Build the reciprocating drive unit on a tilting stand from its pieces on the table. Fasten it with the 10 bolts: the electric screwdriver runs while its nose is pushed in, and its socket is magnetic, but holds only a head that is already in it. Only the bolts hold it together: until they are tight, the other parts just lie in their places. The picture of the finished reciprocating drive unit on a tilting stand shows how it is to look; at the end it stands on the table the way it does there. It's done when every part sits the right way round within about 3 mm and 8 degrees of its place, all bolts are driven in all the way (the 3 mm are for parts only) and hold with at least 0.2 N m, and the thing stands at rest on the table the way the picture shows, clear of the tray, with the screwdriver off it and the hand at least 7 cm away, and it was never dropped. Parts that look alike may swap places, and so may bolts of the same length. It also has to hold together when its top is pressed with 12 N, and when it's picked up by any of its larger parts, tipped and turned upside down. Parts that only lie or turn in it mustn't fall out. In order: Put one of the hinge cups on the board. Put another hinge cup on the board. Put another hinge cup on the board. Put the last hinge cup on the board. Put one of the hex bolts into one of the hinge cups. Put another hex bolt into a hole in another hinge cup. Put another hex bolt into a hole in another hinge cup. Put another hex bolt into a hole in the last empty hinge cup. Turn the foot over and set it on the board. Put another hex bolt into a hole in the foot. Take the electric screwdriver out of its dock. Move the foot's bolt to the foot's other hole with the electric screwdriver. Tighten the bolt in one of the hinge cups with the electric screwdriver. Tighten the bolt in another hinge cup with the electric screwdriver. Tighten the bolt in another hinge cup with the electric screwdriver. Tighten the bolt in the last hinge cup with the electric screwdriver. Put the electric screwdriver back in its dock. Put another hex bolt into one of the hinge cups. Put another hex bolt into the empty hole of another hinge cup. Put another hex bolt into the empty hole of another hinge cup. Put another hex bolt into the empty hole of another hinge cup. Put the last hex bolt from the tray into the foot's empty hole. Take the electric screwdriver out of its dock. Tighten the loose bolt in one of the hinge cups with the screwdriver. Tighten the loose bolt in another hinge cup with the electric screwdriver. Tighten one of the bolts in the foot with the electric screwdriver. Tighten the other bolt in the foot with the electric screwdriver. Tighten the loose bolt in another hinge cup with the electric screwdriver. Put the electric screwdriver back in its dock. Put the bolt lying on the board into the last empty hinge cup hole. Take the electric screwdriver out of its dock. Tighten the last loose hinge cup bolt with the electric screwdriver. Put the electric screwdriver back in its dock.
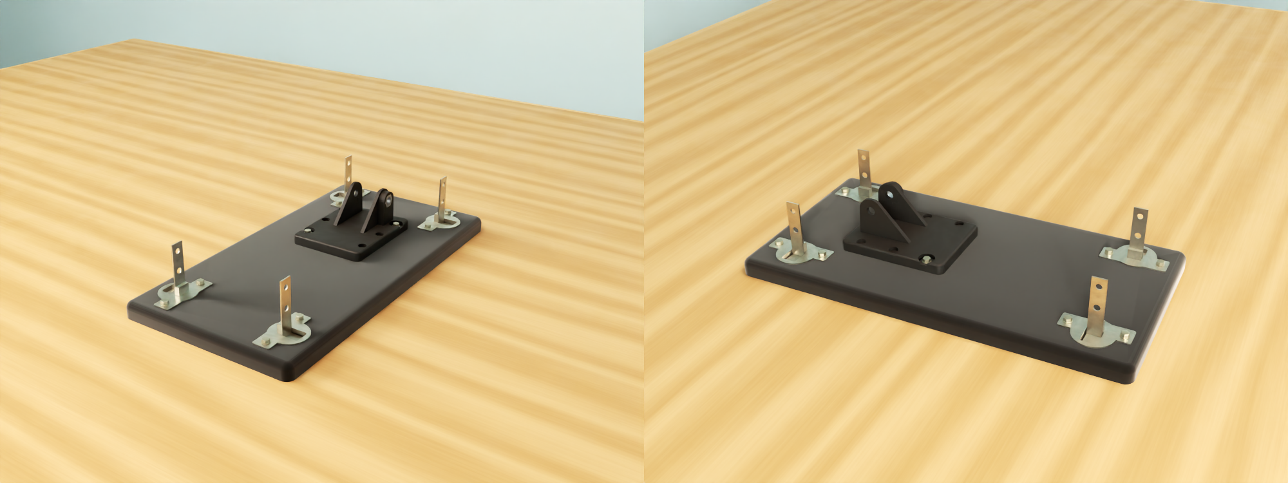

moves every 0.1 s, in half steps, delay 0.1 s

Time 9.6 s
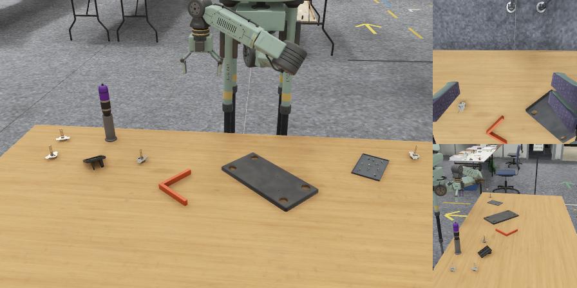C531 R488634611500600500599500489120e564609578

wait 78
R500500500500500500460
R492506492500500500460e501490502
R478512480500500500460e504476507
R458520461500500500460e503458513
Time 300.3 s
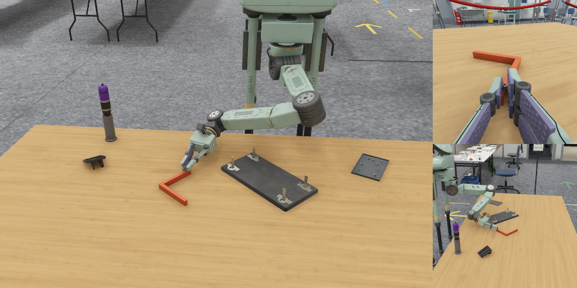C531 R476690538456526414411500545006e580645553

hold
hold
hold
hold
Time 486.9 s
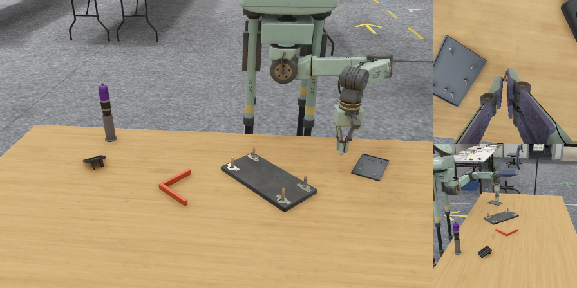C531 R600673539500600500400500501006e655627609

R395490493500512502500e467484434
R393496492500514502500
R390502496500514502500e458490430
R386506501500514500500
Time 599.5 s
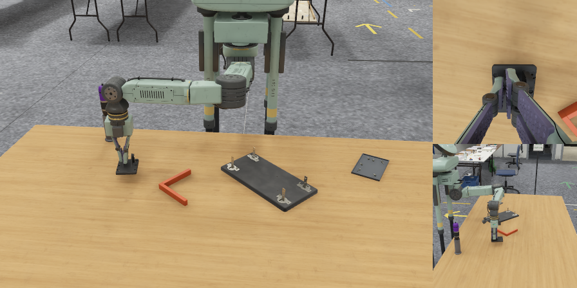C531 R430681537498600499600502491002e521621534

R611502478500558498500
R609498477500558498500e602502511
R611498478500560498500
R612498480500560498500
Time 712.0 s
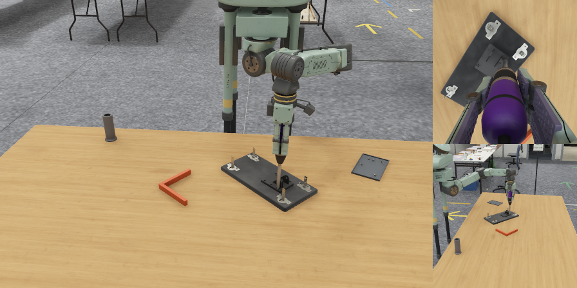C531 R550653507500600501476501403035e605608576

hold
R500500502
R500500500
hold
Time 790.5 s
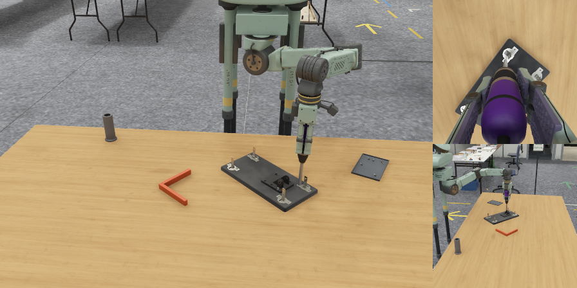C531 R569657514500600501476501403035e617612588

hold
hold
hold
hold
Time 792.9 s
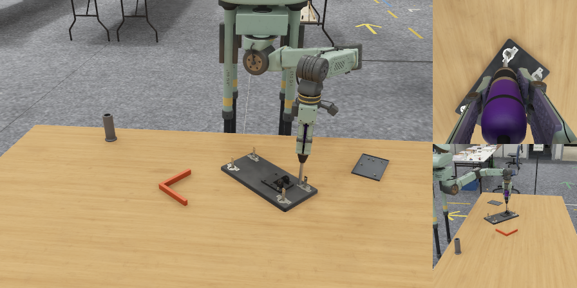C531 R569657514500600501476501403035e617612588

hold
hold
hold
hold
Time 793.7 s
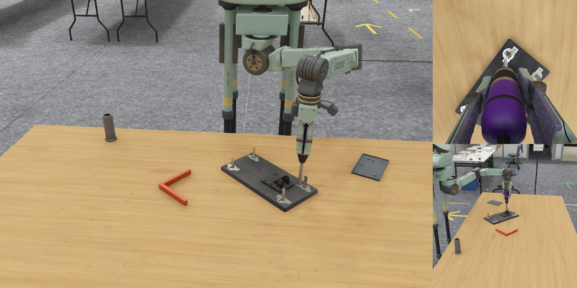C531 R569657514500600501476501403035e617612588

hold
hold
hold
hold
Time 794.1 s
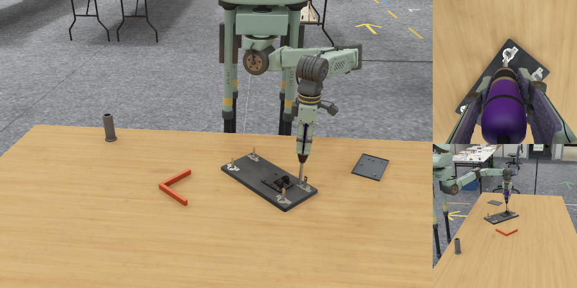C531 R569657514500600501476501403035e617612588

hold
hold
hold
hold
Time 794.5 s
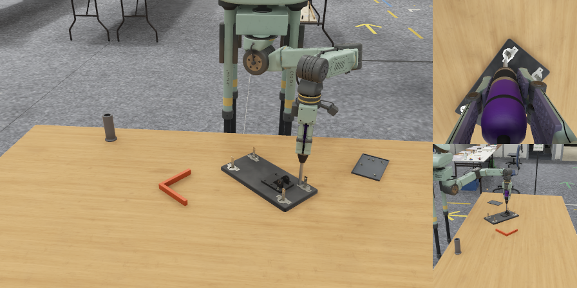C531 R569657514500600501476501403035e617612588

hold
hold
hold
R499504506497500497500
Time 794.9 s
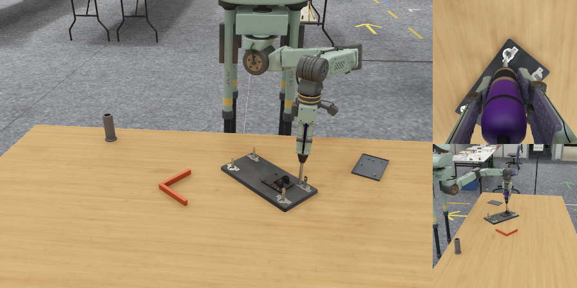C531 R569657514500600501476501403035e617612588

R493496511493500494500
R485496521484500488500
R476502531478500480500e512474528
R470506538473500477500
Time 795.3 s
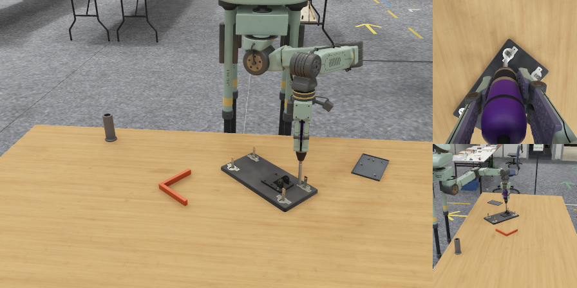C531 R566657518508599490476492403035e619609592

R470508538471500474500
R471510536473500475500
R471514536473500475500e491466504
R476512529478500480500
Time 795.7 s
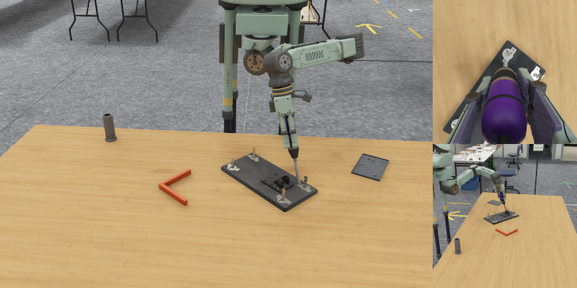C531 R559659526525592470472477407035e619603595

R482506522484498488500
R489500512491498494500
R495494505497500497500
hold
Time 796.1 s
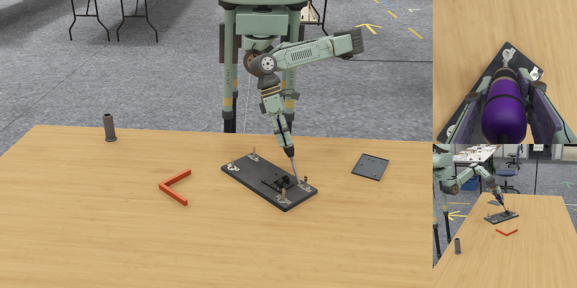C531 R557660529531588463471471409035e618600595

hold
hold
hold
hold
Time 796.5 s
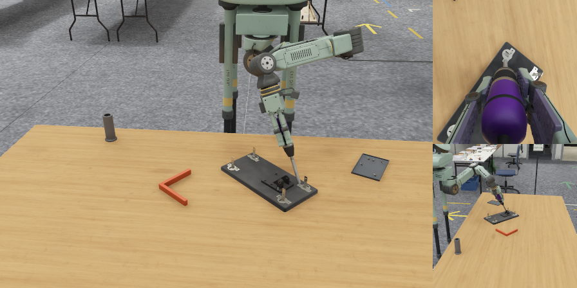C531 R557660529531588463471471409035e618600595

hold
hold
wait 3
R500494500
R500488500
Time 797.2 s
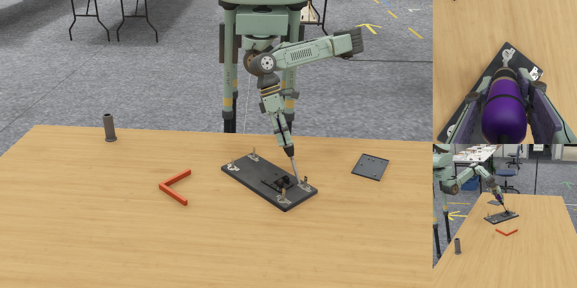C531 R557659529530588463471471409035e618600595

R495480505502500500500
R488472516507500506500
R476470529514500512500
R462474546520500517500e498498500
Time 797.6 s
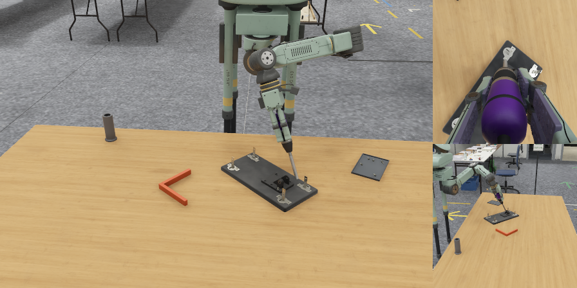C531 R555655532527591467473475407035e618599595

R451480558526500521500
R445482565528500521500
R443482564529500524500
R444484560529500524500e496512484
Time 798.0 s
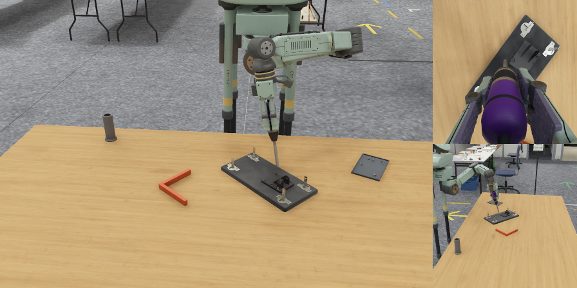C531 R544651544513598485475488404035e617601593

R450488554528500521500
R461494540521500515500
R475498525514500512500
R489502512
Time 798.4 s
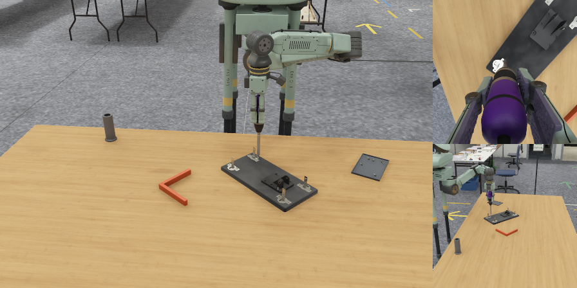C531 R536650553501600500476500403035e616603591

R497502503
hold
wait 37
R500500500
R499506494
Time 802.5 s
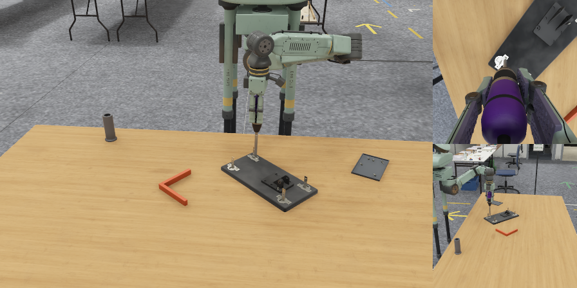C531 R536650553500600500476501403035e617604591

R498512491
R494512490
R491510494
R493510496e495498495
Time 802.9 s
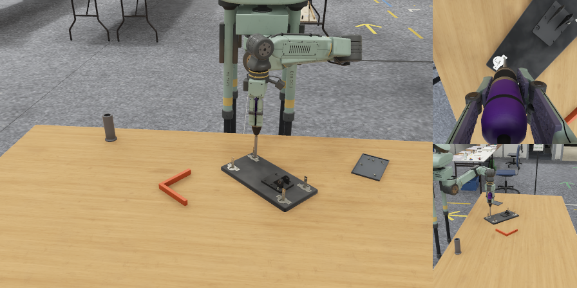C531 R535653552500600501476501403035e616605589

R498510500
R500508502
R500508502
R500506502
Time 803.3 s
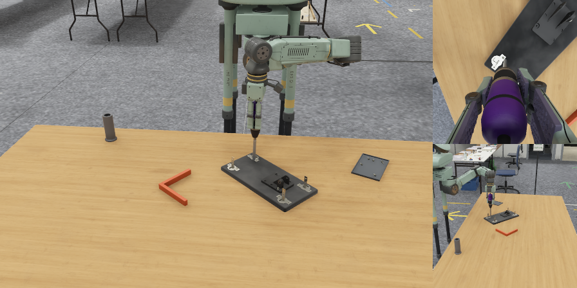C531 R534656552500600500476501403035e616606589

R500504500
hold
hold
hold
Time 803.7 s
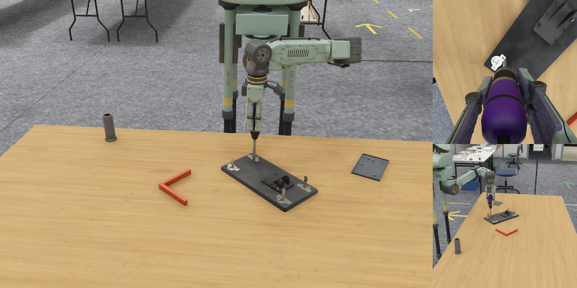C531 R534656551500600501476501403035e616606589

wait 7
R500496500
R502494500
hold
R502494500
R502496500
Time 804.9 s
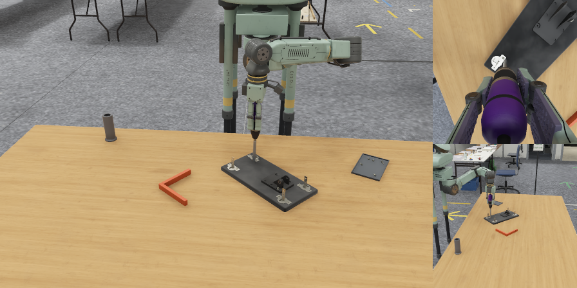C531 R535656552500600501476501403035e616606589

hold
R504498501
R503498503
hold
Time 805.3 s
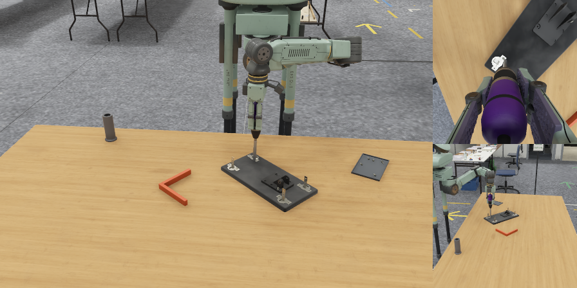C531 R535656552500600500476501403035e616606589

hold
R502498500
hold
R504498501
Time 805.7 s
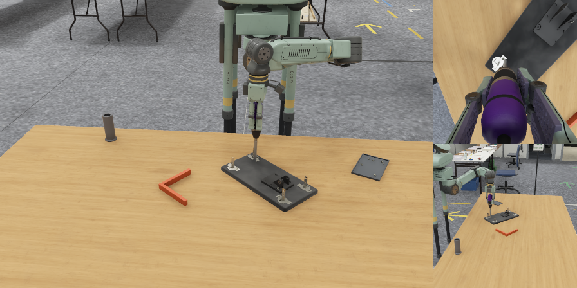C531 R536656552500600500476501403035e617606590

hold
hold
hold
hold
hold
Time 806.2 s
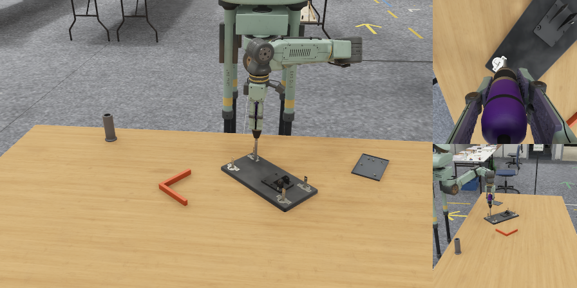C531 R536656552500600500476500403035e617607590

hold
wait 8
R498498500
R496496499
R498490500
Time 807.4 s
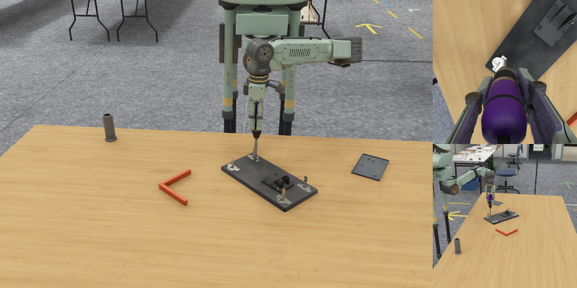C531 R535656552500600501476501403035e617606590

R500484500
R501476504
R502476509
R501480511e500486508
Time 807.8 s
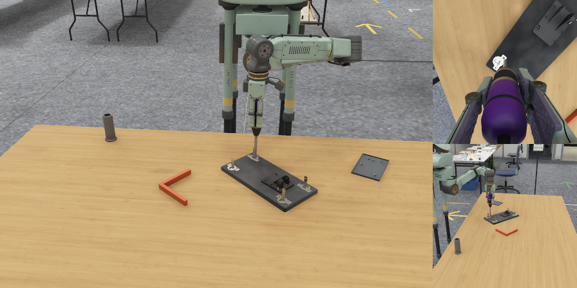C531 R536652553500600500476500403035e617605590

R502488509
hold
hold
hold
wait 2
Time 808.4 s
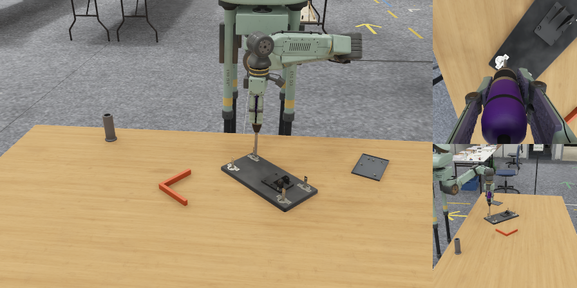C531 R536651554500600501476501403035e617604591

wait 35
R502500499
R507504496
R509506496
R507508498
R504508499
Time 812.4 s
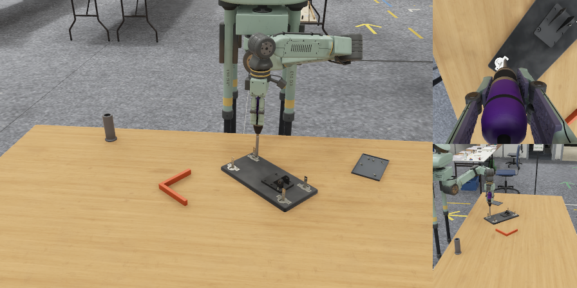C531 R537652553500600501476501403035e618605592

R502508499
R502506500
R500504500
hold
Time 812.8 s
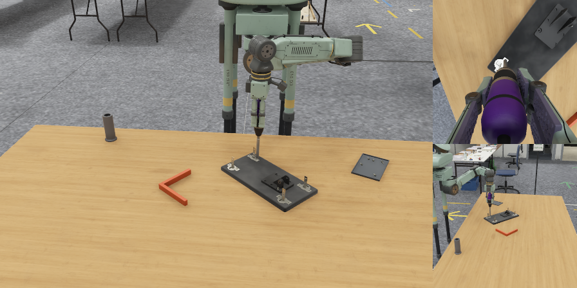C531 R538654553500600500476501403035e618606592

hold
R500498500
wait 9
R501496502
hold
hold
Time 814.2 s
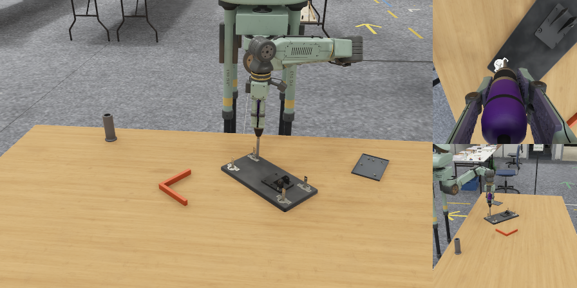C531 R538654553500600500476501403035e618606592

R500500500
R500502500
R500504502
R500506500
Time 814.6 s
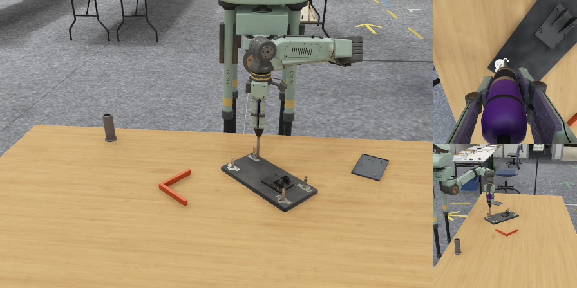C531 R538654553500600501476501403035e618607592

R500510500
R500512500
R500510500
hold
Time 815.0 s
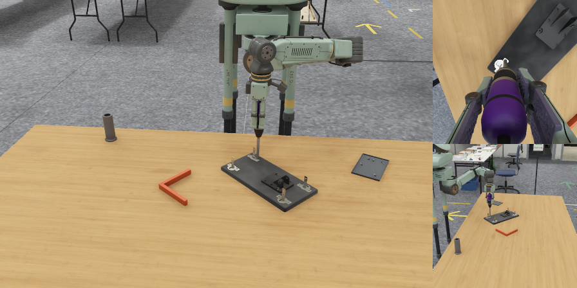C531 R538655553500600500476500403035e618607592

hold
hold
hold
hold
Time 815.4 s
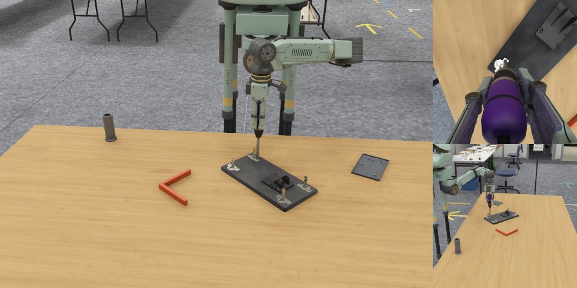C531 R538656553500600500476500403035e618607592

R500502500
R500498500
R500496500
hold
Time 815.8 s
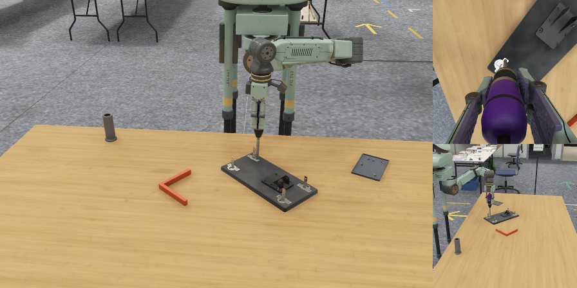C531 R538655553500600500476500403035e618607592

R502498499
Re500492502
hold
hold
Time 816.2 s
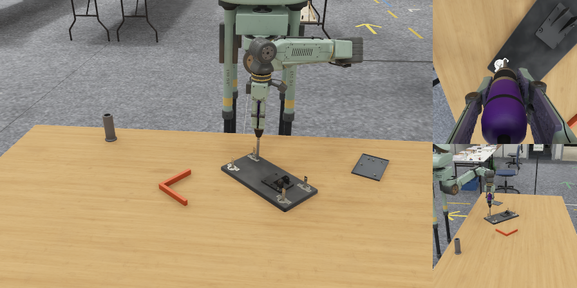C531 R538655553500600501476501403035e618607592

hold
R500498500
hold
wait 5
R500500500
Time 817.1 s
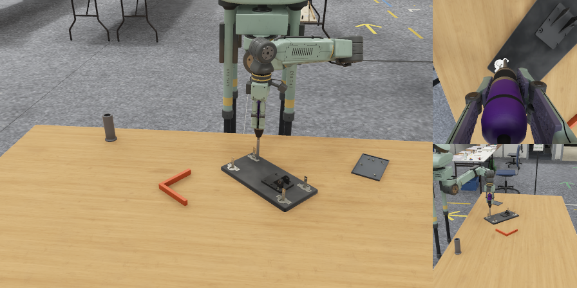C531 R538655553500600501476501403035e618606592

R500504502
R500508502
R500512500
R500512500
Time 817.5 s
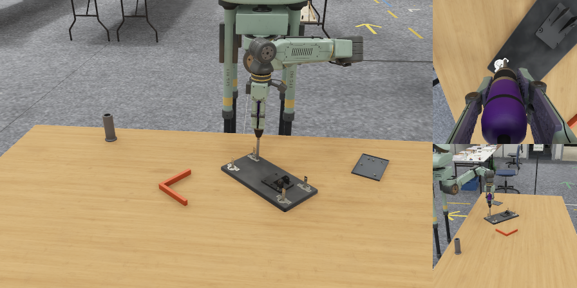C531 R538656553500600500476500403035e618607592

hold
R500508500
R500508500
hold
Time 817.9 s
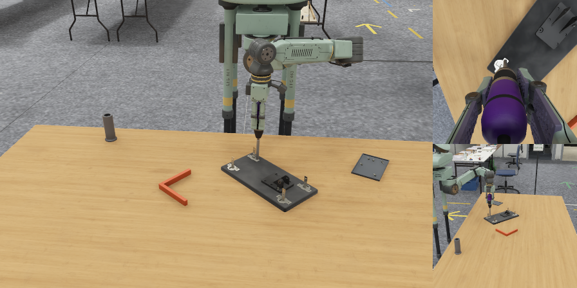C531 R538656553500600500476500403035e618607592

R500508502
hold
hold
hold
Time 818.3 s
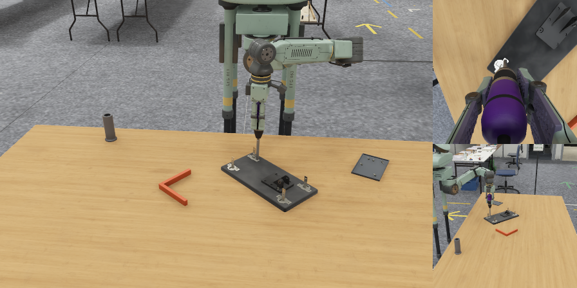C531 R538656553500600500476500403035e618607592

hold
R500508502
hold
hold
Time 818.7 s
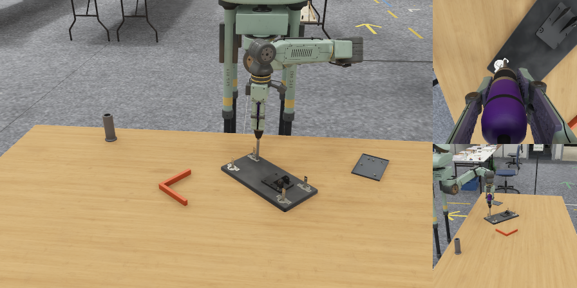C531 R538657553500600500476500403035e618607592

hold
hold
R498508500
hold
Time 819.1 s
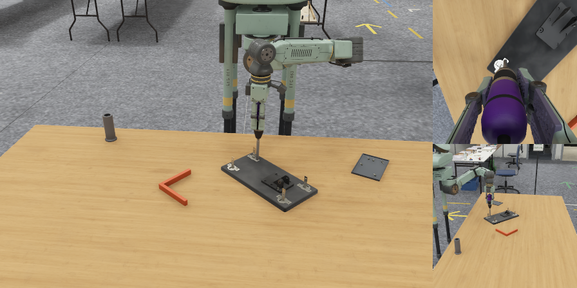C531 R538657553500600500476500403035e618607592

hold
R500506500
hold
hold
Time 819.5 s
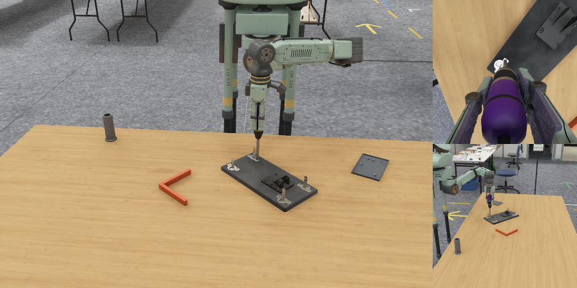C531 R538657553501600500476500403035e618607591

hold
R500506500
R500508498
hold
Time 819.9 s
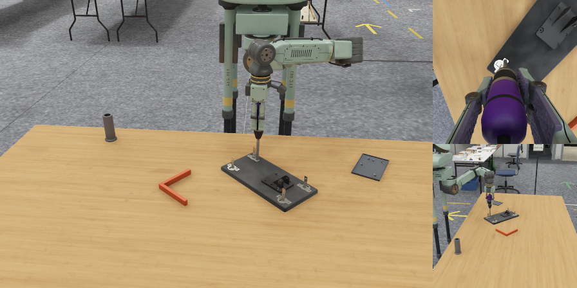C531 R538657553501600500476501403035e618607591

R500508500
hold
hold
hold
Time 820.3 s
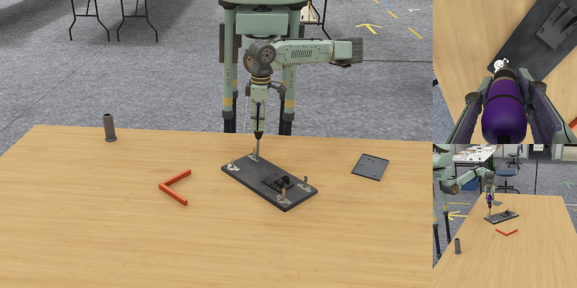C531 R538657553500600501476501403035e618607591

R502508500
hold
hold
hold
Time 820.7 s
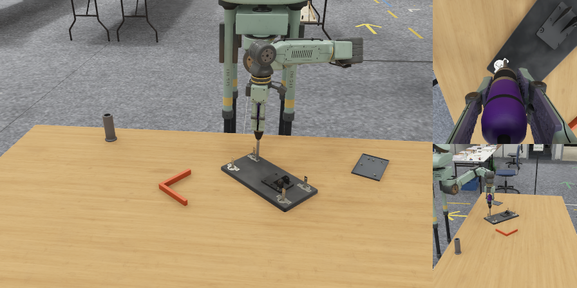C531 R538657553500600500476500403035e619608592

hold
hold
hold
hold
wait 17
